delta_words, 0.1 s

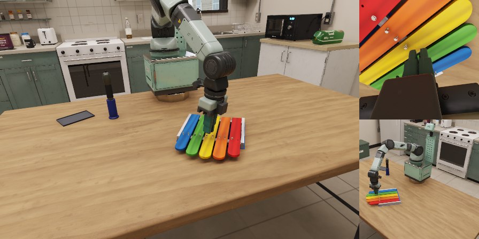R 87 358 668, -11 99 10, -69 0 -72, 6. Camera 431, -2 43 90, 100 4 0

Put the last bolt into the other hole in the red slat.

R right 24 down 1 near 2 tipaway 1 ccw 8 tipleft 1 close 6
